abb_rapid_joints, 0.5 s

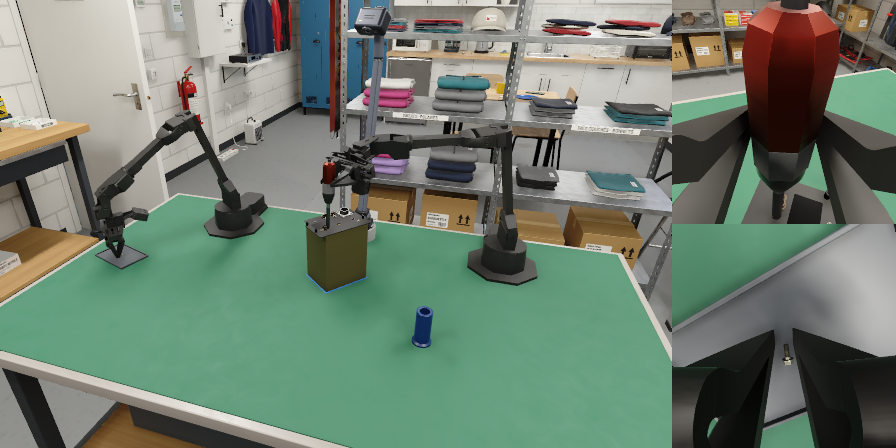R joints -37 19 106 -1 55 5, 378 -712 775, -1 0 -100, -67 -74 1, 11. L joints 79 11 85 -74 54 -93, 321 -16 1082, 88 -39 -28, -40 -92 2, 33. Camera 1341 318 1507, -85 -26 -45, -29 96 0
T_ROB_R: MoveAbsJ [-37.1,19.3,105.9,-0.5,55.1,5.0], vmax, fine, tool0;
T_ROB_R: g_MoveTo 10.7;
T_ROB_L: MoveAbsJ [78.6,11.1,85.0,-74.2,54.4,-93.2], vmax, fine, tool0;
T_ROB_L: g_MoveTo 32.7;

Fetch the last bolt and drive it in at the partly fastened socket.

T_ROB_R: MoveAbsJ [-37.2,19.3,105.7,-0.3,55.8,5.0], vmax, fine, tool0;
T_ROB_R: g_MoveTo 0.0;
T_ROB_L: g_MoveTo 22.4;
